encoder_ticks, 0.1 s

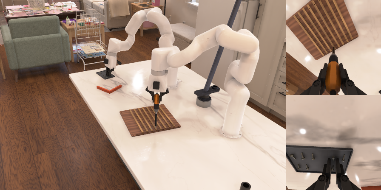R joints -46 23 1 126 24 25 101, 429 -682 791, 22 3 -97, -21 98 -2, 11. L joints 19 -4 10 124 1 61 -100, 446 115 977, 0 1 -100, -78 63 1, 27. Camera 1141 1253 1740, -41 -77 -49, -89 46 2
1519,2306,2060,3480,2320,2337,3196,11,2268,1999,2158,3454,2056,2741,908,27

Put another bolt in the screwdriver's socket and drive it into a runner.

1519,2307,2060,3481,2321,2335,3195,11,2268,1999,2158,3458,2056,2736,908,1
